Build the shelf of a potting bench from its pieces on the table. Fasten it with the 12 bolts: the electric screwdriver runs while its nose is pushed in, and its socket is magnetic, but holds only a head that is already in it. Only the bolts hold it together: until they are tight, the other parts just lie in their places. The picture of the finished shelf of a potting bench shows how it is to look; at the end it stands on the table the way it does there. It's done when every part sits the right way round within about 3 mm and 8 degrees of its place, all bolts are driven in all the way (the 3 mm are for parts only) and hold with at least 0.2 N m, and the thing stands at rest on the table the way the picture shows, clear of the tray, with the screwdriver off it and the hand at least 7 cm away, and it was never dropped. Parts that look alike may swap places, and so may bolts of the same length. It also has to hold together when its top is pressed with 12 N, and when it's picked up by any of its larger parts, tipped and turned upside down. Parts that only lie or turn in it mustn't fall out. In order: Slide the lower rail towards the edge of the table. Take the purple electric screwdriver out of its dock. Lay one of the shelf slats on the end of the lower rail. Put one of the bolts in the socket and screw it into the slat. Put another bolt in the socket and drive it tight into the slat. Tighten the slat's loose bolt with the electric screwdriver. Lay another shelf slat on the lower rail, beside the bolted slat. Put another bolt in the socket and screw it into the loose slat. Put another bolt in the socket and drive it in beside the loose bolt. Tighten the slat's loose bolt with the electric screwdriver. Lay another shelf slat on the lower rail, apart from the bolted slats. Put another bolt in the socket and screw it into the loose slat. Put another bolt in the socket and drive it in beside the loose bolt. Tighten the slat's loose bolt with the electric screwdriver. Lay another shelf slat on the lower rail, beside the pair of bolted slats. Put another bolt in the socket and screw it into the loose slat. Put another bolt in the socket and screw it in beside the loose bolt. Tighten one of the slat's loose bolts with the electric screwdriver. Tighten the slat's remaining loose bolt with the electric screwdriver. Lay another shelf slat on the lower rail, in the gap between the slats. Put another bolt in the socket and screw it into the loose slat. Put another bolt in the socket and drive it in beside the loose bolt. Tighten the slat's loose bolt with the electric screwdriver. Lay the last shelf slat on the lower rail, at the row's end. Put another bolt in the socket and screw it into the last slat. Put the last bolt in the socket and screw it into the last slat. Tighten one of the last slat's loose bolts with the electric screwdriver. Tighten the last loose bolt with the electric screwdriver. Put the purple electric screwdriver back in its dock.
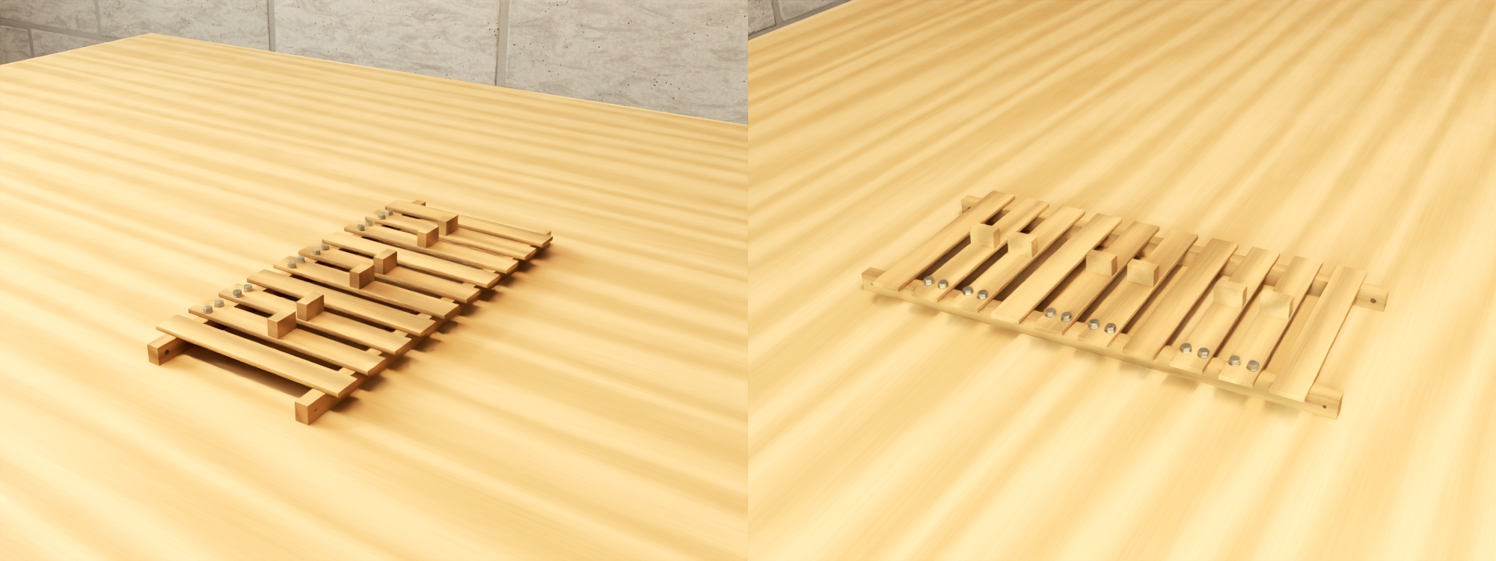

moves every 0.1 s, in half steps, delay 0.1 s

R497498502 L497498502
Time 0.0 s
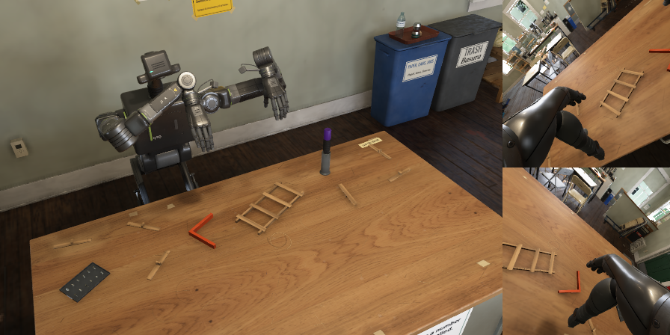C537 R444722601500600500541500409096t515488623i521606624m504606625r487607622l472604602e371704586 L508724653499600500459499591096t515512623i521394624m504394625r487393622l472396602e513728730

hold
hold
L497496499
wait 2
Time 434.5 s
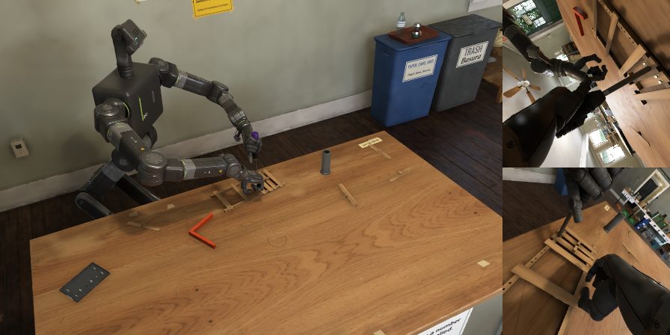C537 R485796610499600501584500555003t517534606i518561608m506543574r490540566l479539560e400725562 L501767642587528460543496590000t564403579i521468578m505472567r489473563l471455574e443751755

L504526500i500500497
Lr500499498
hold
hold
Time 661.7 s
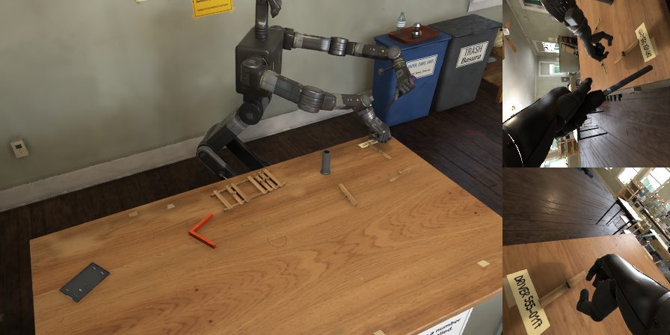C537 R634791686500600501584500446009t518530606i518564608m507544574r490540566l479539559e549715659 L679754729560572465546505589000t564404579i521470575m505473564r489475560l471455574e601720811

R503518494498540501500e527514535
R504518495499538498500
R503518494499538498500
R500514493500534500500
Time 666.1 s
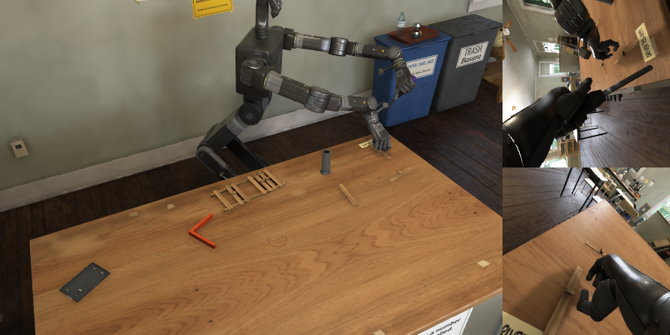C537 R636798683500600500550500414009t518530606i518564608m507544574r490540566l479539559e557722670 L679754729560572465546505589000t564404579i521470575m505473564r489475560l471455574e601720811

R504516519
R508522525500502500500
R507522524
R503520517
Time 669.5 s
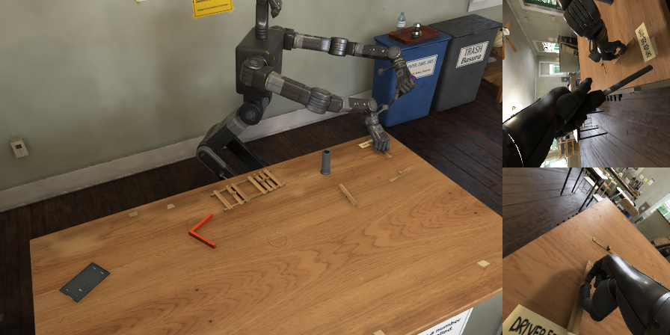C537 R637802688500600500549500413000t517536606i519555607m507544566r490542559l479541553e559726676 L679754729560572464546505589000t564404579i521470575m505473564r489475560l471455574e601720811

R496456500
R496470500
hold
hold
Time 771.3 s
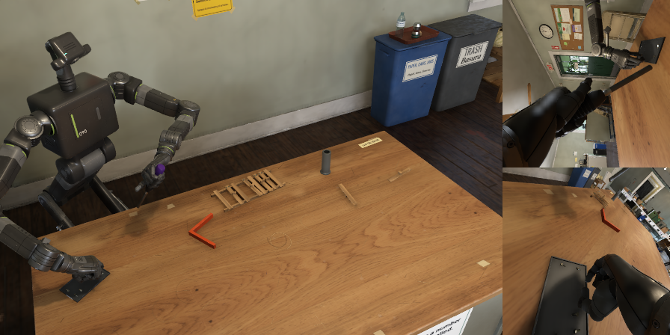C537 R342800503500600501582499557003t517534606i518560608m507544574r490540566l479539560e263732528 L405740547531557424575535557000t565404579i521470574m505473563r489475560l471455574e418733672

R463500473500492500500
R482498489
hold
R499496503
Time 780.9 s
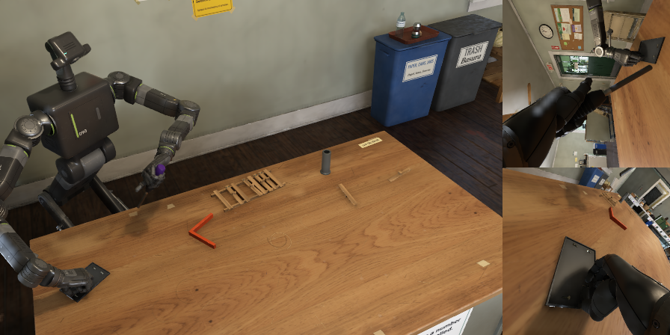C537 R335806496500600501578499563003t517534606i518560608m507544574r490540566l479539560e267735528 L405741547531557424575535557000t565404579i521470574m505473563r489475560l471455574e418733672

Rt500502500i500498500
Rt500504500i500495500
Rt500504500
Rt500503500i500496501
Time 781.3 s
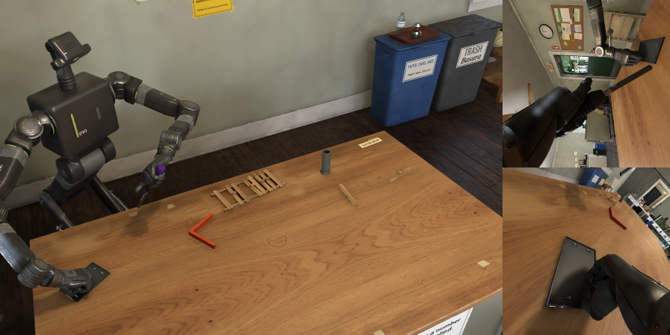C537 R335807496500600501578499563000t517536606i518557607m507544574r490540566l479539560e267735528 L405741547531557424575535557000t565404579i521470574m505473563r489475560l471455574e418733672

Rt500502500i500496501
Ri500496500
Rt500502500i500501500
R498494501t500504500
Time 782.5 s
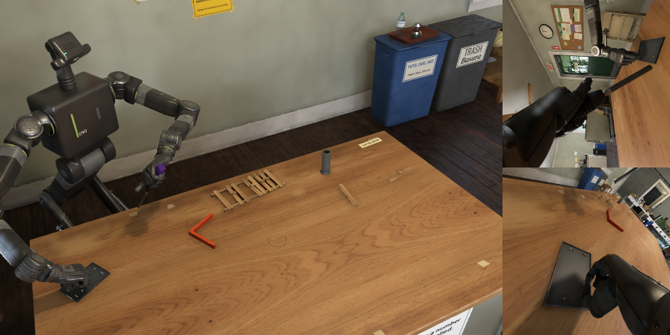C537 R335800495500600501578500563000t517542605i519552606m507544570r490540562l479539556e264732528 L405741547531557424575535557000t565404579i521470574m505473563r489475560l471455574e418733672

Rm500500497r500500497l500500498
Rm500500497l500501498
Rm500500497r500501497l500501498
Rt503516490m500500497l500501498
Rm500500497l500501498
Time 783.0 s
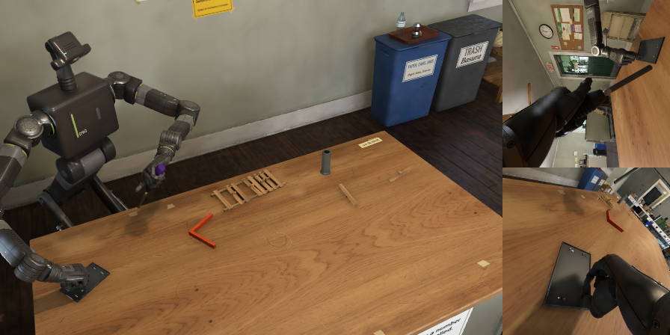C537 R335800495500600501578500563000t517542606i519551607m507544566r490540558l479540553e264732528 L405741547531557424575535557000t565404579i521470574m505473563r489475560l471455574e418733672

Rm500501498r500501499
Ri503485490l500501499
Rr499501499l500501499
Rt503516489r499501499
R501494502t503515490i503487491
R503486501499502498500t501508494i501494495m500499504r500500503l501499502
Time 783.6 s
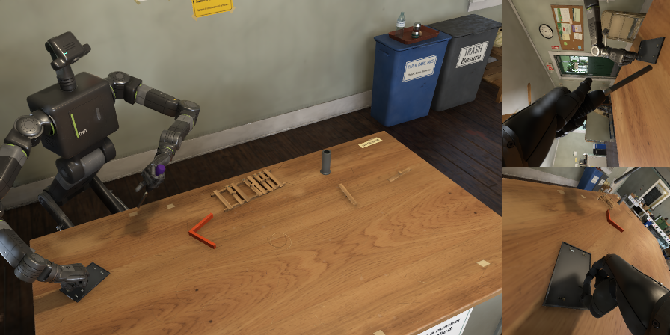C537 R335800496500600501578500563000t517542606i520551607m507545563r490542556l478542551e264732528 L405741547531557424575535557000t565404579i521470574m505473563r489475560l471455574e418733672

R507480496494506497500t501497499i500504499m499498507r500499504l501498506
R515484489486512492500t501492500i499509500m499499510r500498508
R522492482480518489500t500492501i499508501
R527496479475522489500m500500505
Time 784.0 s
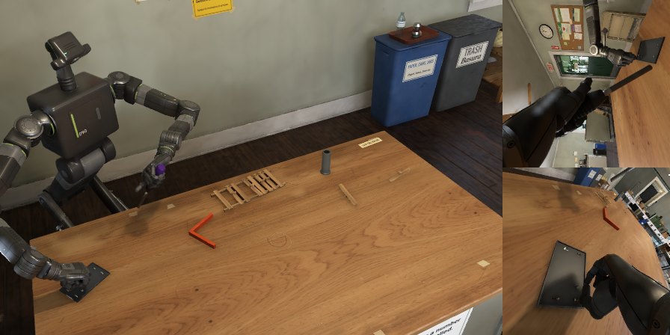C537 R337798494503600495581500558000t518538605i519557607m506543571r490540562l479540556e262731528 L405741547531557424575535557000t565404579i521470574m505473563r489475560l471455574e418733672

R531494477472522488500m500500502r500500502l500500502
R534494478474522487500r500500502
R534494478473522486500
R535496480473524486500l500500501
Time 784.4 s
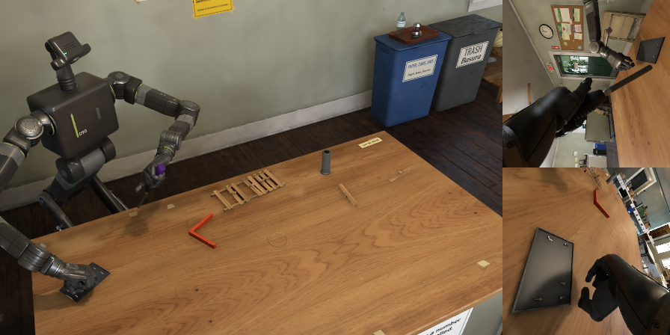C537 R344798488509597477589503545003t517534606i518560607m506543574r490540565l479540558e259730528 L405741547531557424575535557000t565404579i521470574m505473563r489475560l471455574e418733672

R531494482473522486500e493492500
R530496480474522487500
R527494482478518490500l500499501
R522498487483514491500
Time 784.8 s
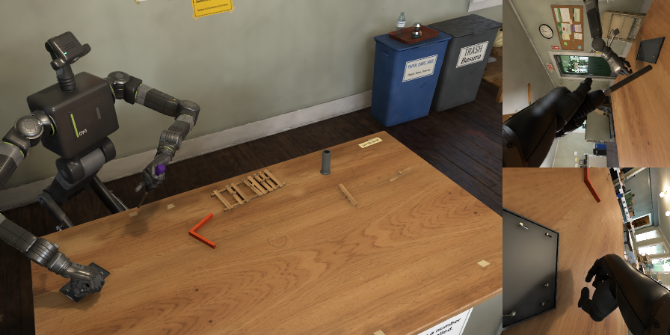C537 R350797483512590459595501530003t517534606i518560607m506543574r490540566l478540559e257729529 L405741547531557424575535557000t565404579i521470574m505473563r489475560l471455574e418733672

R517498493487508494500
R508498498494504497500
hold
hold
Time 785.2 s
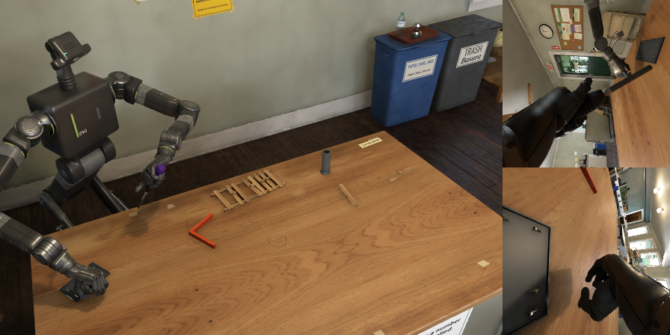C537 R353797481513587452597500525003t517534606i518560607m506543574r490540566l478539560e258730528 L405741547531557424575535557000t565404579i521470574m505473563r489475560l471455574e417733672

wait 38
R498496504
R495498507504496502500
R489498513510492506500
R483500519519486510500
R478500522525480511500
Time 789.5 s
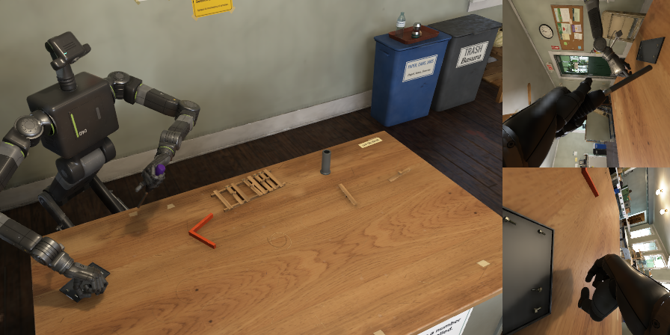C537 R352797482512589457596501529003t517534606i518560607m506543574r490540566l478539560e258729528 L405741547531557424575535557000t565404579i521470574m505473563r489475560l471455574e417733672

R478504526529476513500
R479506531529476513500
R481504532530476515500
R479502528530476515500
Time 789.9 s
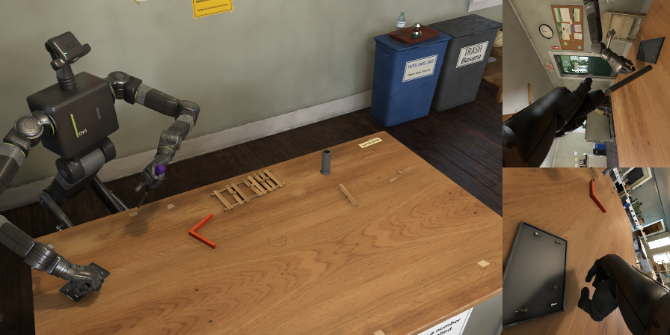C537 R347799488509597476590502544003t517534606i518560607m506543574r490540566l478539560e261731528 L405741547531557424575535557000t565404579i521470574m505473563r489475560l471455574e417733672

R481502527530476515500
R479502524528478512500
R485502518521484509500
R489500513514490508500
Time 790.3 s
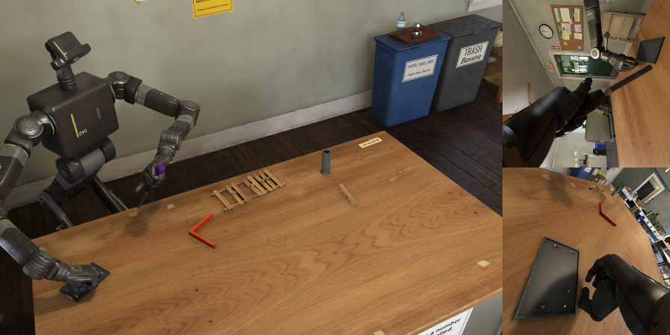C537 R343800493503600496582500558003t517534606i518560607m506543574r490540566l478539560e267733528 L405741547531557424575535557000t565404579i521470574m505473563r489475560l471455574e418733672

R493500508507494505500
hold
R499496503
hold
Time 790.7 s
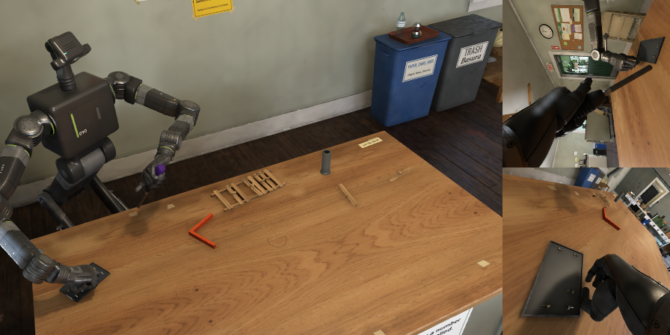C537 R342801495500600501580499561003t517534606i518560607m506543574r490540566l478539560e271734528 L405741547531557424575535557000t565404579i521470574m505473563r489475560l471455574e418733672

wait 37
R490500503
R482506506
R475510508
R473514509
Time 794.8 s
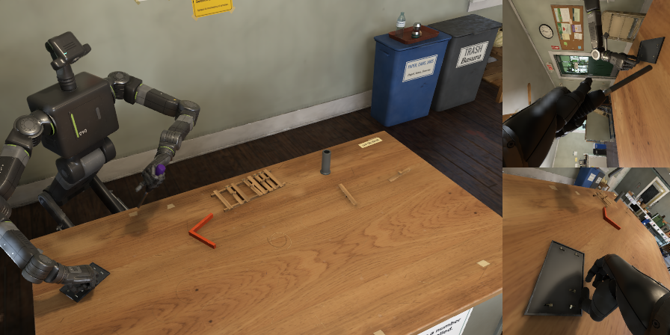C537 R341801495500600501580499560003t517534606i518560607m506543574r490540566l478539560e269733528 L405741547531557424575535557000t565404579i521470574m505473563r489475560l471455574e418733672

R475516508
R482514506
R493514504
R499512503
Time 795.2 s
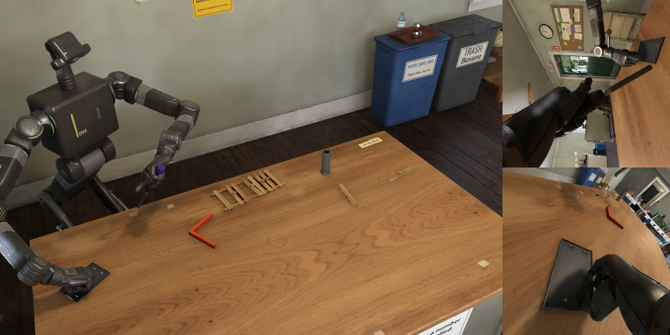C537 R336805496500600501580499560003t517534606i518560607m506543574r490540566l478539560e266734528 L405741547531557424575535557000t565404579i521470574m505473563r489475560l471455574e418733672

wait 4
R499500503
hold
Rt501500500
Ri500500501
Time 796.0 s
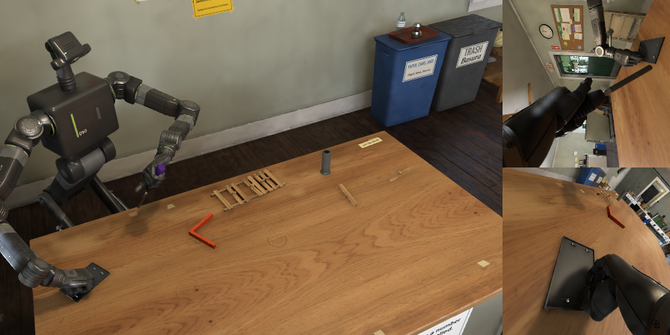C537 R336807496500600501580499560003t518534606i518560607m506543574r490540566l478539560e266735529 L405741547531557424575535557000t565404579i521470574m505473563r489475560l471455574e417733672

Ri499500501
hold
Ri499501501
hold
R498502501t499500500
Rt499504500i500496501
hold
Rt500504500
Ri500495500
hold
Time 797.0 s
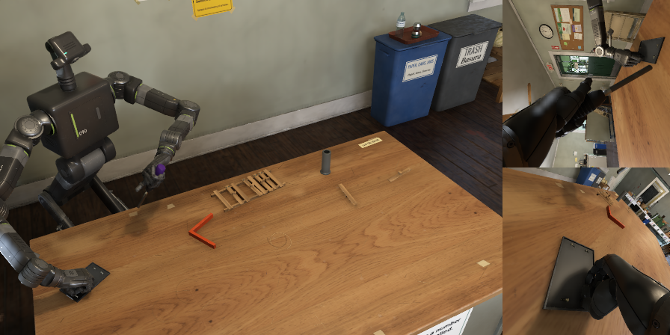C537 R336806496501600501580499560000t517537606i519557608m506543574r490540566l478539560e267735529 L405741547531557424575535557000t565404579i521470574m505473563r489475560l471455574e417733672

Rt500501500i500495500
Rt500503500i500497500
Rt500503500
Rt500502499i500498499
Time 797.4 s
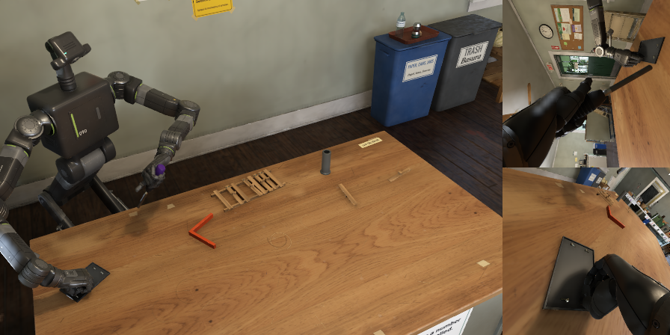C537 R336806496501600501580499560000t517539606i519553607m506543574r490540566l478539560e267735529 L405741547531557424575535557000t565404579i521470574m505473563r489475560l471455574e417733672

R497500502t501502498i501497498m500500498r500501498l501501498
R497492502t501503498i501496498m500500497
R497482502r500500497l501501498e493486495
R499472503i500495498m500500498r500500498l500500498
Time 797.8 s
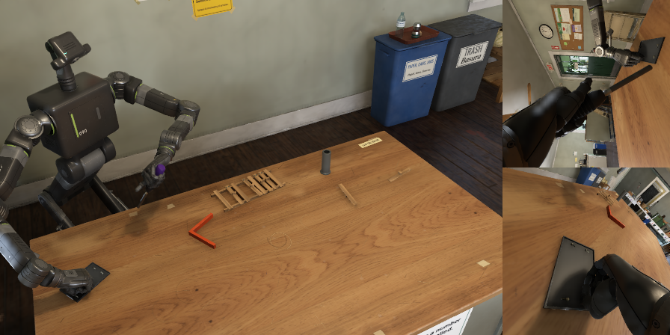C537 R336806496500600501580499560000t518540606i519553607m506543573r490541565l479540558e266735529 L405741547531557424575535557000t565404579i521470574m505473563r489475560l471455574e417733672

R499470503t500504498m500500498r500500498
R500470504t500505497i501494497
R499478503t500506497m500500498r500501499l500500499
Rt501507497i502493496r500501499
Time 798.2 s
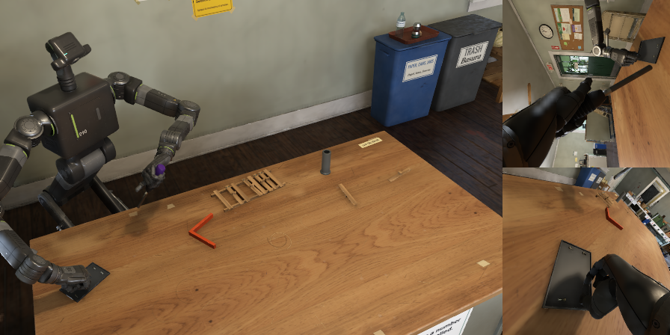C537 R336802496500600501580499560000t518539606i519552608m506543570r490541562l479540556e264732528 L405740547531557424575535557000t565404579i521470574m505473563r489475560l471455574e418733672

Rt501507496i502493495r500501498l500501499
Rt501508496i501492495m500501499
Rt501509495m500501499l500500499
R499496503t502510495i498492495m500500499r500500499
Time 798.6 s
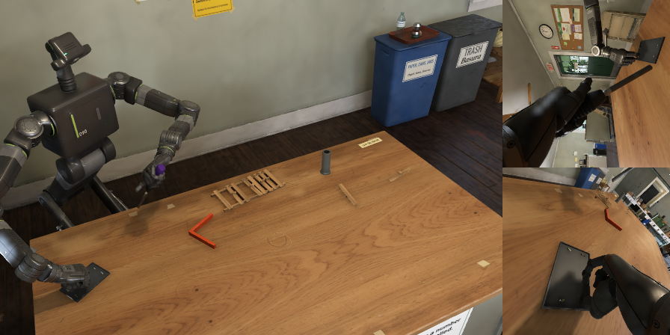C537 R336801496500600501580499560000t517540606i524551607m506543569r490542561l478540555e264732528 L405741547531557424575535557000t565404579i521470574m505473563r489475560l471455574e418733672

Rt502510494i498491494m500500499l500500499
Rt503511493r500500499
Ri503489492m500500499l501501499
Rt503512493m500500499r500500499
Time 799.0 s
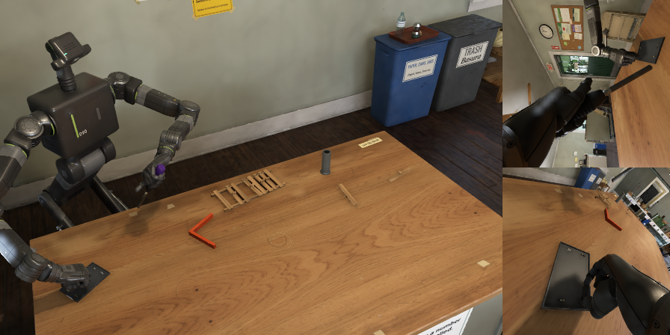C537 R336800496500600501580499560000t517540606i519552609m506544567r490542560l478540554e264731528 L405741547531557424575535557000t565404579i521470574m505473563r489475560l471455574e418733672

Rt503513492i503488491m500500498r500501499l500500499
Ri503487490r500501498l500500499
Rt503514492
Rt503514491i503486489
Rt503515491m500501499l500500499
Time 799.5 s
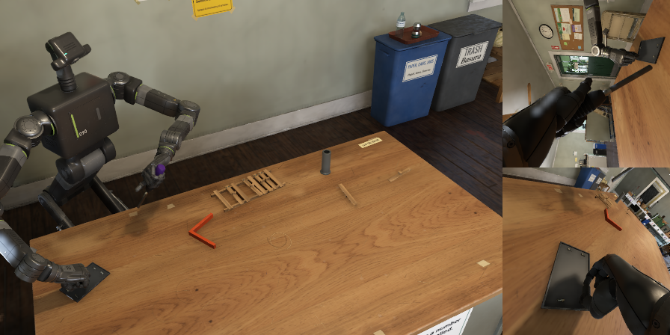C537 R336800496500600501580499560000t517540606i519552609m506544565r490542558l478541553e264731528 L405741547531557424575535557000t565404579i521470574m505473563r489475560l471455574e418733672

Rt503515490i503485488r500500499
Rt503516490m500501499l500501499
Rt503516489i503484487m500500499
Rr500501499
Rm500500499l500500499
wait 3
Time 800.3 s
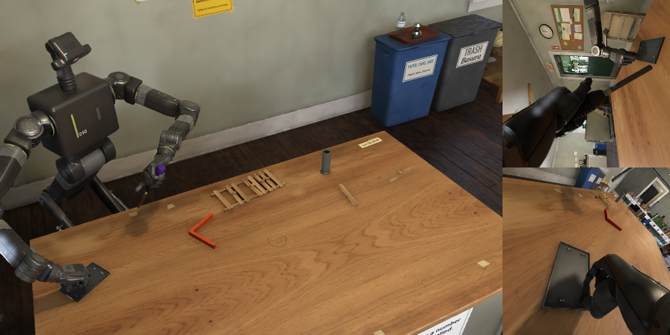C537 R336800496500600501580499560000t517540606i519552609m506545563r490543556l478542551e264731528 L405741547531557424575535557000t565404579i521470574m505473563r489475560l471455574e418733672

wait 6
Ri504484487
hold
hold
R499496503t504516490
R500484504
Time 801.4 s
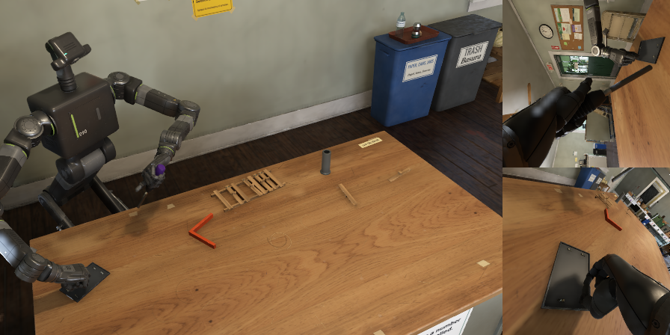C537 R336800496500600501580499560000t517540606i519552608m506545563r490543556l478542551e264731528 L405741547531557424575535557000t565404579i521470574m505473563r489475560l471455574e418733672

R502470508499498498500
R511462523496492493500
R523464544494484485500
R532470563491476477500
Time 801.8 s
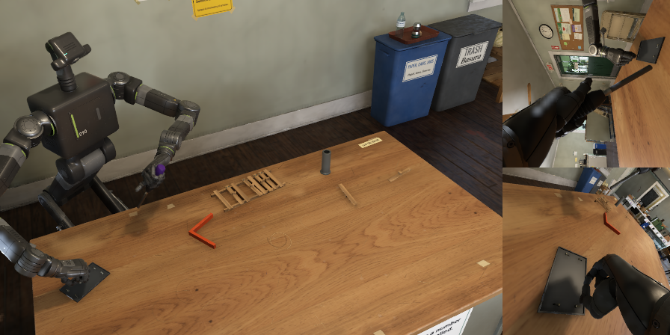C537 R337796498503600500577498563000t518540607i519552608m506545563r490543556l478542551e262730528 L405741547531557424575535557000t565404579i521470574m505473563r489475560l471455574e418733672

R536474569491472473500
R538480573491472473500
R540478569491472473500
R540478569491472473500i504484486e495500503
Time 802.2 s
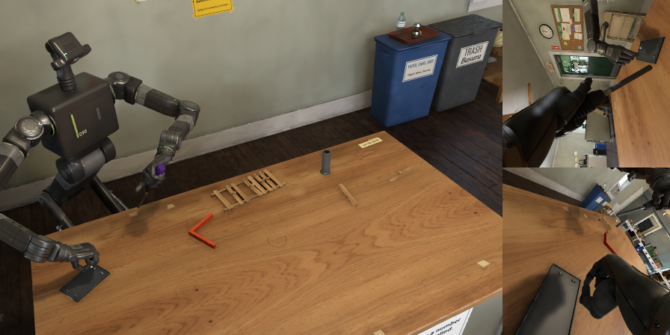C537 R345791511521598496564490576000t518540607i519552608m506545563r490543556l478542551e257729529 L405741547531557424575535557000t565404579i521470574m505473563r489475560l471455574e418733672

R543476570491472473500
R542476573491472473500
R541476575489472474500t503516490
R539478575489472474500
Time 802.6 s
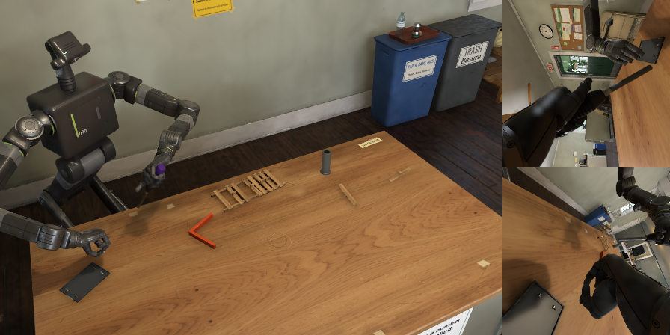C537 R355787524539592495545485588000t518540606i519552608m506545563r490543556l478542551e257730529 L405741547531557424575535557000t565404579i521470574m505473563r489475560l471455574e417733672

R538480573491472473500
R538480570491470473500
R539480567491472473500e521516500
R542478568491472473500
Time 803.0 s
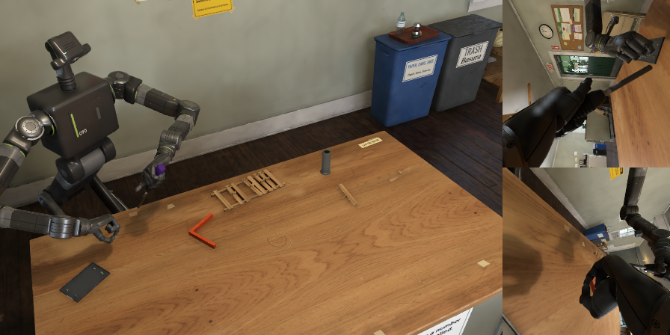C537 R363783539556583499524485596000t518540606i519552608m506545563r490543556l478542551e258733530 L405741547531557424575535557000t565404579i521470574m505473563r489475560l471455574e417733672

R542478573491472473500
R540480574490472476500
R536482567490474476500
R528484553493478481500 L493504504
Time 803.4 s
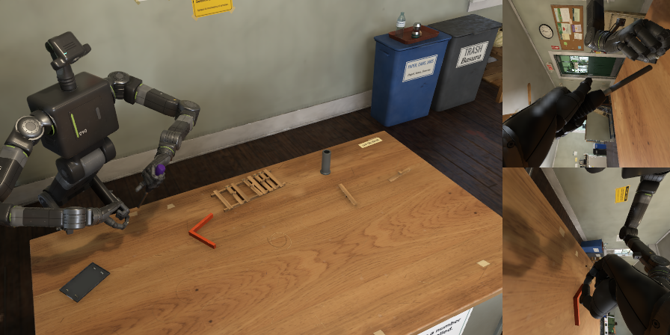C537 R372779552569572505504489599000t518540606i519552608m506545563r490543556l478542551e263737530 L405741547531557424575535557000t565404579i521470574m505473563r489475560l471455574e417733672

R519488537495484484500i504483486 L486514504
R510492522 L481520504
L483518503
L490510503
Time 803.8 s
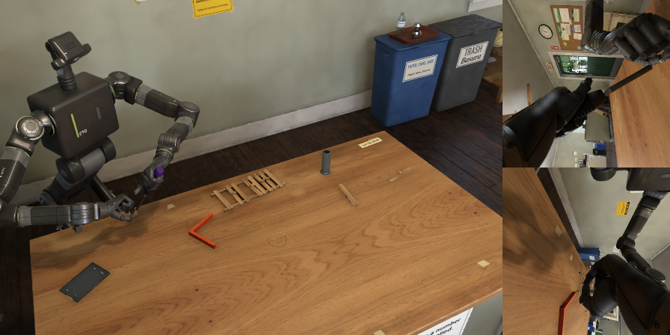C537 R376777559575566510494492599000t518540607i519552608m506545563r490543556l478542551e267741531 L403744547531557424575535557000t565404579i521470574m505473563r489475560l471455574e417735672

L496504505
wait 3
Rt503516491
L499496503
hold
hold
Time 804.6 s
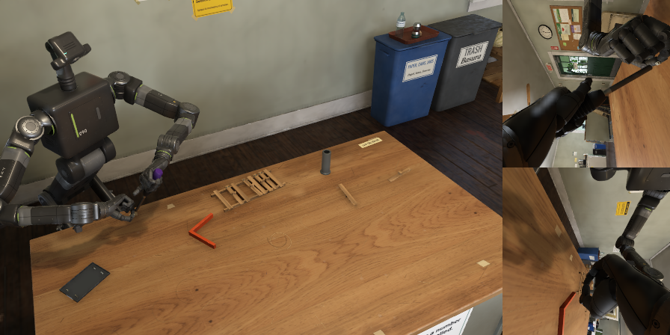C537 R376777559575566510494492599000t518540607i519552608m506545563r490543556l478542551e267741531 L402745547531557424575535557000t565404579i521470574m505473563r489475560l471455574e416736673

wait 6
Ri504483485
hold
hold
hold
hold
L498500504
L495506503
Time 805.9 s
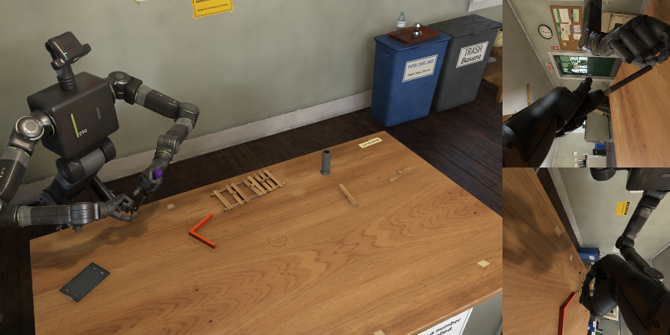C537 R376777559575566510494492599000t518540607i519552608m506545563r490543556l478542551e267741531 L402745547531557424575535557000t565404579i521470574m505473563r489475560l471455574e416736673

L493510504
L491510505
L491506505
L493504504
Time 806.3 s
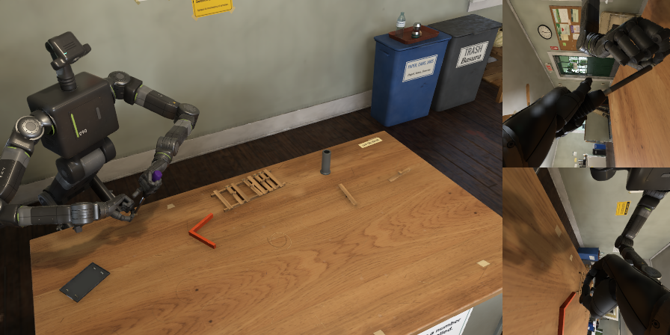C537 R376777559575566510494492599000t518540607i519552608m506545563r490543556l478542551e267741531 L401748547531557424575535557000t565404579i521470574m505473563r489475560l471455574e416737673

hold
hold
Rt502515491
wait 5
L498498504
hold
hold
L499498503
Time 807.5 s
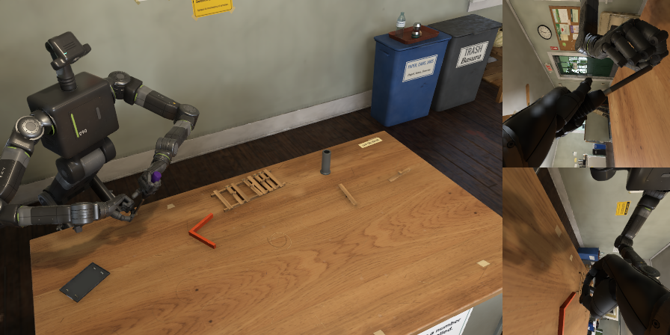C537 R376777559575566510494492599000t518540607i519552608m506545563r490543556l478542551e267741531 L400749547531557424575535557000t565404579i521470574m505473563r489475560l471455574e416738673

hold
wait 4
L499496505
L495496503
L496496500
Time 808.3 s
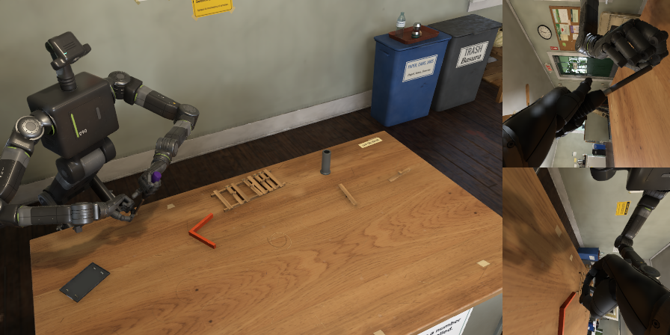C537 R376777559575566510494492599000t518540607i519552608m506545563r490543556l478542551e267741531 L400749547531557424575535557000t565404579i521470574m505473563r489475560l471455574e416738673

Ri504483484 L496498498
L498498497
L501498497e501492495
Rt502515492 L503498501
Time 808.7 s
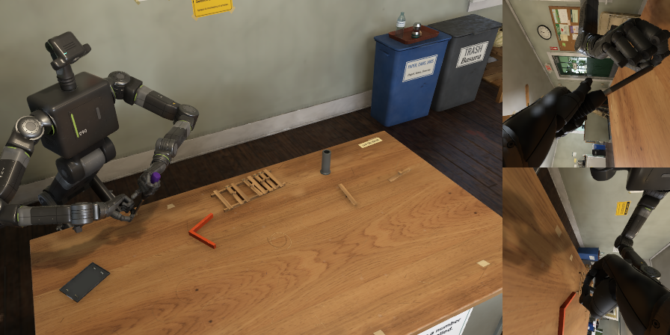C537 R376777559575566510494492599000t518540607i519552608m506545563r490543556l478542551e267741531 L400749546531557424575535556000t565404579i521470574m505473563r489475560l471455574e415738672

L503498505
L501498509
L499496510
R499496503 L498496508
